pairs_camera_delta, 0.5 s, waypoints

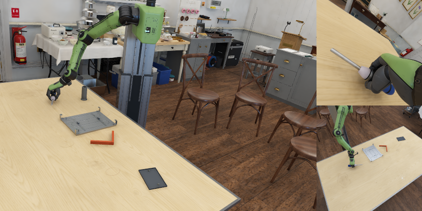R -744 -46 1993, -20 88 43, -95 -8 -29, 6, tips 14 37 122, 23 58 124, 6 58 123, -11 44 56. Base. Camera 1657, 15 -90 -40

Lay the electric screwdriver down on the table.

position x=-2 y=+9 z=+4 rotation rx=+0.2 ry=+0.3 rz=+0.1 grip=-6 thumb thumb_x=+2 thumb_y=+21 thumb_z=-8 index index_x=-2 index_y=-14 index_z=-5 middle middle_x=-1 middle_y=-10 middle_z=-5 ring ring_x=+0 ring_y=-1 ring_z=+0 | base forward=+0 left=+0 turn_left=+0.0
